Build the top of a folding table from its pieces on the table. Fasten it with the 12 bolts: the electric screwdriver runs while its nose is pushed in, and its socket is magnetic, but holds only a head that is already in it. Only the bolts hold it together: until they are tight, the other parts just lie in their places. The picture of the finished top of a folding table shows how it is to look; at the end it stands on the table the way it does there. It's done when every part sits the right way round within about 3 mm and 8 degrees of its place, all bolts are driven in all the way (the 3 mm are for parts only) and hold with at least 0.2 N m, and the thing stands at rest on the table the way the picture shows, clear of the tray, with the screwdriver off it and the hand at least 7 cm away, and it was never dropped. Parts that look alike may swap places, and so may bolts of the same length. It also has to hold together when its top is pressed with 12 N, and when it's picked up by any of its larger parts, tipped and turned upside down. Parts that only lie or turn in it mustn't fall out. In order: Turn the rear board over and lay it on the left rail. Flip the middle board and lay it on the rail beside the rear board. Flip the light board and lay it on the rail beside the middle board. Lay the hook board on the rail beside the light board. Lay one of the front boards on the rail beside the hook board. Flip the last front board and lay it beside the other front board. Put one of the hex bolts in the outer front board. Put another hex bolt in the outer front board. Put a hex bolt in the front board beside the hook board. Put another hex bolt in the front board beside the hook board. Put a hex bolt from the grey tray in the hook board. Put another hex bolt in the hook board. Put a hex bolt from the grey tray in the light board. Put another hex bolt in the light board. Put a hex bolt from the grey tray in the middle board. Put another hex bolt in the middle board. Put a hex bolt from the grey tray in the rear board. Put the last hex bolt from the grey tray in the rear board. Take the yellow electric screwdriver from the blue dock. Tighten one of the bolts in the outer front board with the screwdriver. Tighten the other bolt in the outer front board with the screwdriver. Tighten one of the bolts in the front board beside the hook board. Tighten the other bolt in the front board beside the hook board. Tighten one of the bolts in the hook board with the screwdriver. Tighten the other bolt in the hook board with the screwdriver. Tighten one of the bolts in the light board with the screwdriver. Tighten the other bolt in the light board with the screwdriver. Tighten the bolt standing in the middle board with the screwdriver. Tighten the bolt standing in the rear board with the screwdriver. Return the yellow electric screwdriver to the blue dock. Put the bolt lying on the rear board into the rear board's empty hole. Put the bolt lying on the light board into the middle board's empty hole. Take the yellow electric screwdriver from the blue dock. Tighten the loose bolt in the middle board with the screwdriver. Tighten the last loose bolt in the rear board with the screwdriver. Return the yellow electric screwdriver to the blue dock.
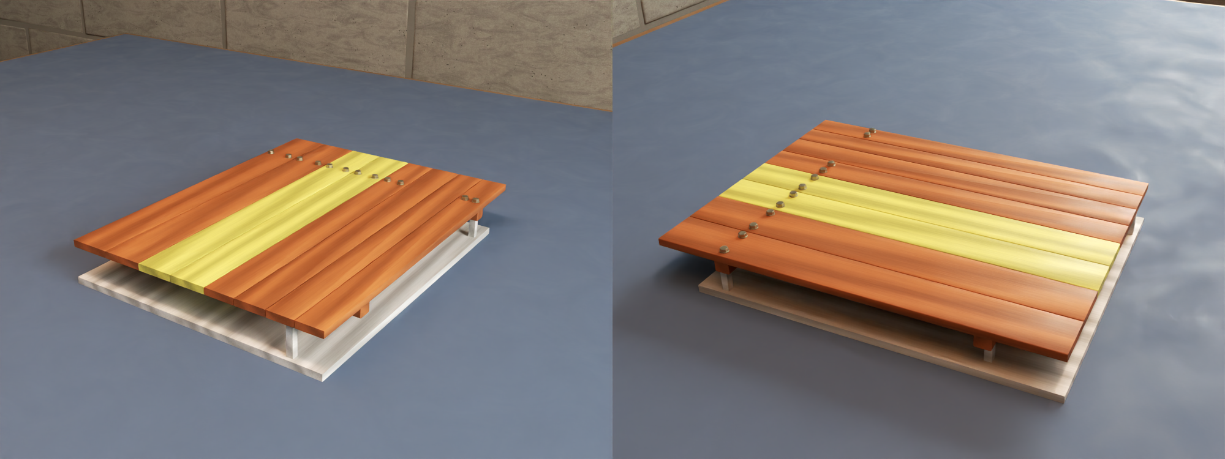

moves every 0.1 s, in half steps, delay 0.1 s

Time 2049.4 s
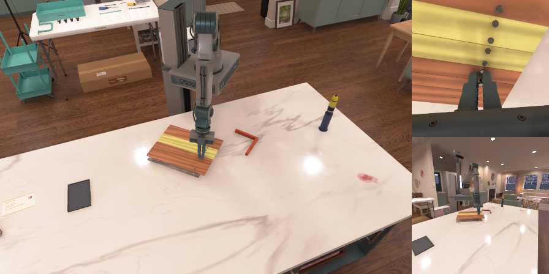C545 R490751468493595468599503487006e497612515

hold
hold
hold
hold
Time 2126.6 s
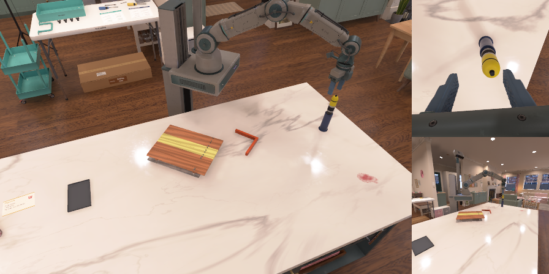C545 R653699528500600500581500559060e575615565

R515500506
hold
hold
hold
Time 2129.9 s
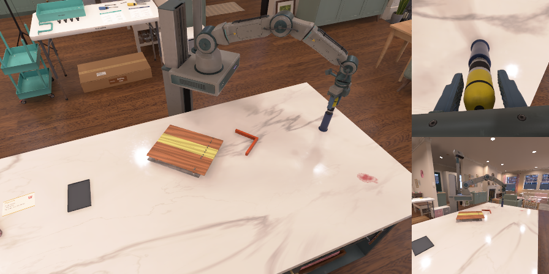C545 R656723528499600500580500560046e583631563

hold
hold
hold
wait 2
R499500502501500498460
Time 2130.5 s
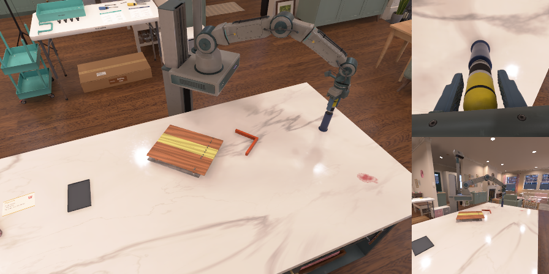C545 R656725528500600500580500560046e583632563

R499500502501500498460
R500498500500500500460
R500498500500500500490
R500498500500500500490
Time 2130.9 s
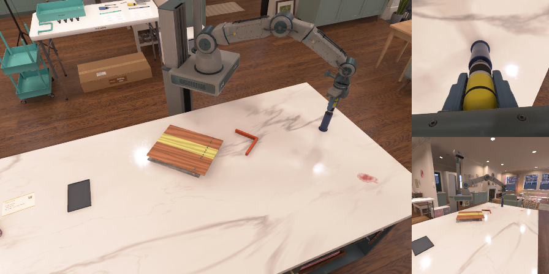C545 R656725528500600500580500560032e583632563

R500498500500500500490
hold
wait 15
R500492500
R500478500500498500500
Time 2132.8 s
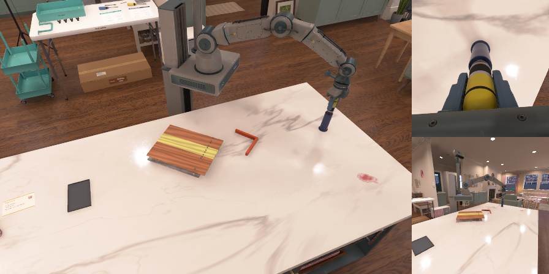C545 R656725528500600500580500560032e583632563

R498458499500496500500
R496436498500496500500
R496422498500494500500
R498418499500494500500
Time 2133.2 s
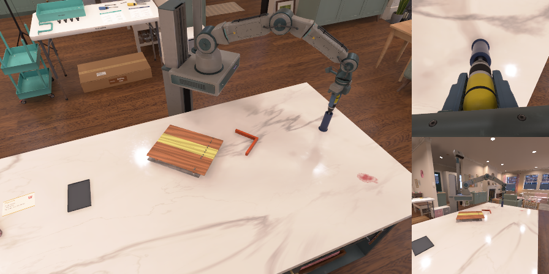C545 R656717528500600500579500561032e581628563

R499418497500494500500
R500418500500494500500
R490424498500494500500
R468442489500494500500
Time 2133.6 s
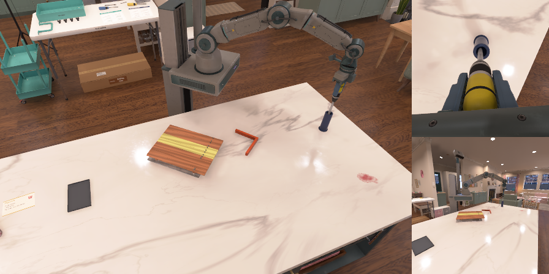C545 R655701528500600500576500565032e578621564

R440464478500494500500
R414486467502492501500
R401498462502492501500
R399502463500492500500
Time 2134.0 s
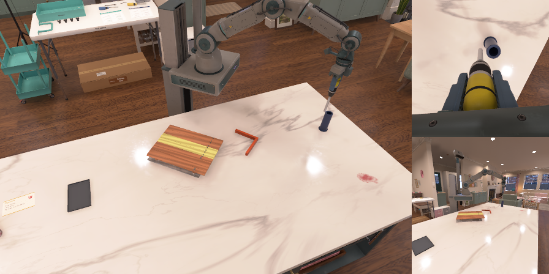C545 R645693524500600500573500569032e570609563

R398502464500492500500
R398502465499492502500
R399504461499492502500
R399504461500492500500
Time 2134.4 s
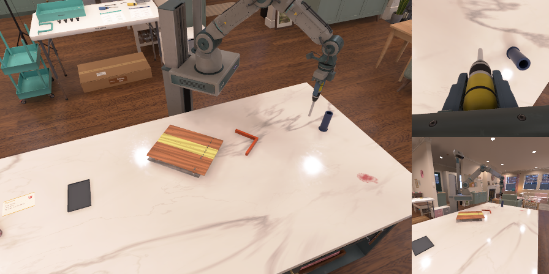C545 R623694516500600500569499573032e558597561

R399502463500492500500
R397500462500492500500
R396502459501492503500
R396504457501494503500
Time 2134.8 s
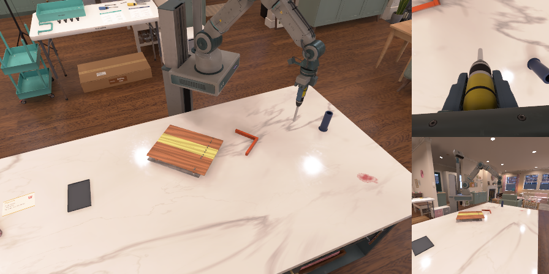C545 R602695508501600500564499577032e547590558

R398506458500494500500
R397506462500492500500
R396506464500492500500
R398506464500492500500
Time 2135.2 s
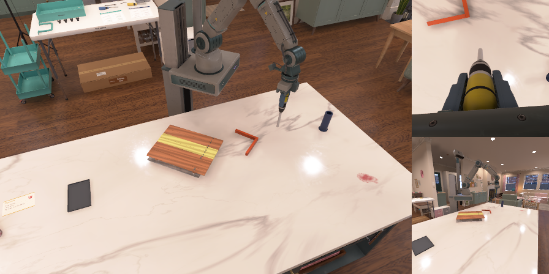C545 R581696499500600501560499580032e537586555

R400504463500492500500
R399502463499492502500
R397502460499492502500
R397500460500492500500
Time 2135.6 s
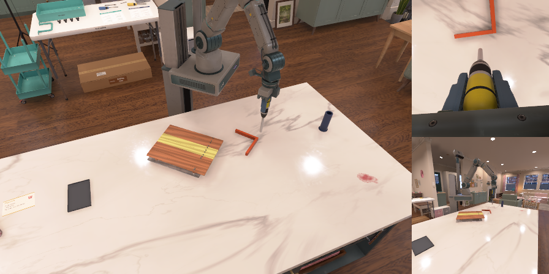C545 R559698492500600501555499584032e528584552

R397500462500492500500
R396502464500494500500
R398504464500494500500
R399504461500492500500
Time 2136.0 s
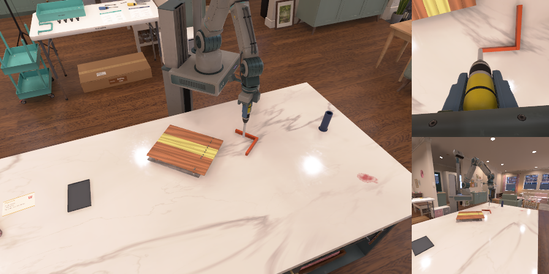C545 R538698483500600501550499587032e519584548

R400504459499492502500
R400506459499492502500
R399508461500492500500
R398506458500492500500
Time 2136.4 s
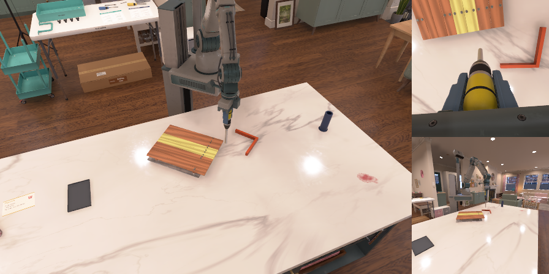C545 R517700475500600501545499589032e511586543

R401508462500492500500
R414518467500494500500
R436530478500496500500
R464534487
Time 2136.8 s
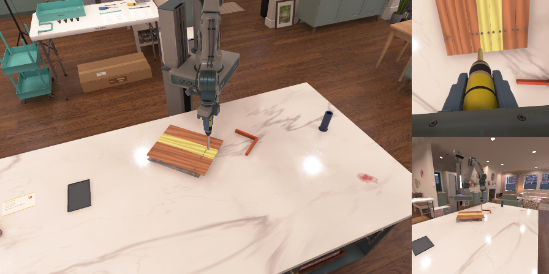C545 R497702467501600501540499592032e502590536

R486530497497498501500
hold
R499502502
hold
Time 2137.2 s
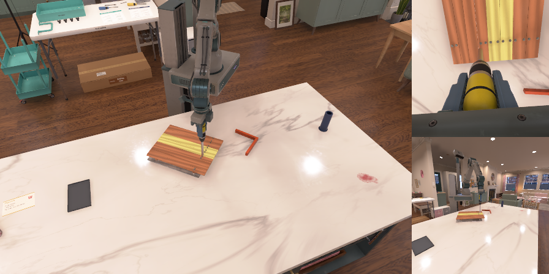C545 R492708465500600500539500592032e499593532

hold
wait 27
R497506501
R491520505502500501500
R485532509
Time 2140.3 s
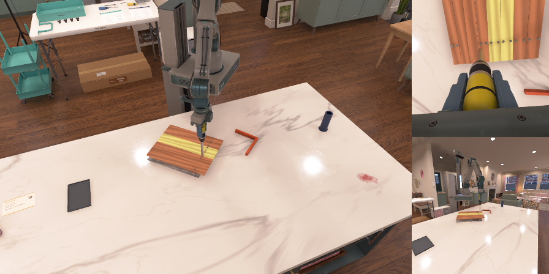C545 R491709466500600500539500592032e499593532

R488524508
hold
hold
hold
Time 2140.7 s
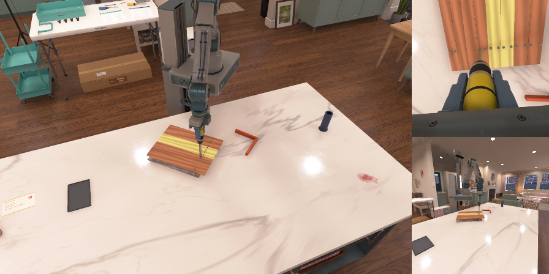C545 R490714467500600501539499592032e498595530

hold
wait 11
R499500502
R499504502
R500508500
